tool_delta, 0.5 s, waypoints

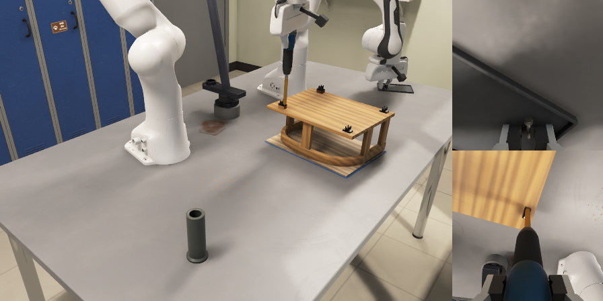R 182 280 1181, 2 100 -2, -50 -1 -87, 34. L 706 605 1729, 0 100 0, -94 0 -34, 10. Camera 620, 0 47 88, 100 0 0

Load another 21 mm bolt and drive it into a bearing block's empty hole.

R500500503501500500466 L500500502500500500501
